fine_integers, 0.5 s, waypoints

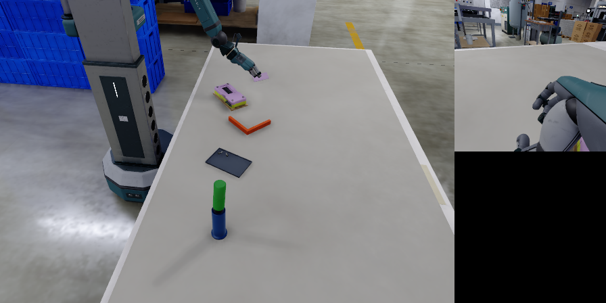R -63 -682 853, 36 -44 -82, -76 -65 1, 29, tips 16 16 107, 16 78 107, 6 43 74. Base. Camera -1421 -728 1551, 74 10 -66, 13 -99 0
-6293,-68236,85324,25197,-11584,7730,2900,1610,1648,10672,1630,7756,10730,649,4340,7427,0,0,0

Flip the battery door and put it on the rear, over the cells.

-6288,-68246,85310,25204,-11568,7756,2917,1620,1628,10667,1630,7771,10735,648,4355,7380,9551,3,9
